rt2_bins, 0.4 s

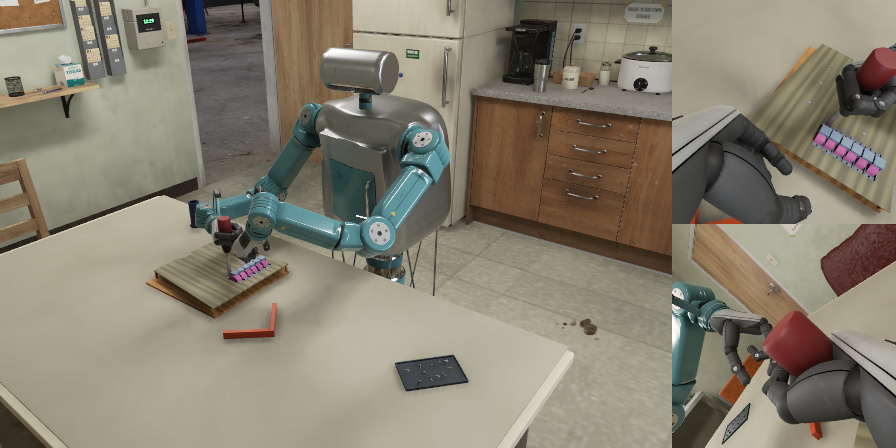R 479 -78 170, -50 87 -2, 87 50 -8, 0, tips 34 65 101, 20 38 67, 5 38 66. L 510 35 179, -66 -34 -68, -74 44 50, 14, tips 15 -26 124, 15 -68 125, 7 -44 74. Base. Camera 1224 1212 899, -58 -69 -43, -76 65 -3

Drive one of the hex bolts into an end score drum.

0 128 130 128 128 128 128 255 128 128 128 128 128 128 128 128 128 128 128 128 128 128 128 217 128 128 128 128 128 128 128 128 128 128 128 128
